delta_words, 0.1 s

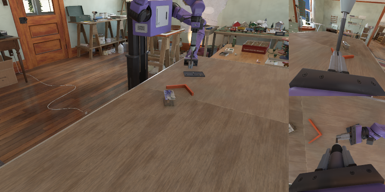R 312 258 1287, -1 100 0, 22 0 98, 34. L 311 422 1298, -23 3 -97, -97 0 23, 2. Base. Camera 524, 0 45 89, 100 0 0

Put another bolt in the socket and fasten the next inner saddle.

R up 3 tipaway 0 close 33 L up 2 tipaway 0 open 3 B500500500
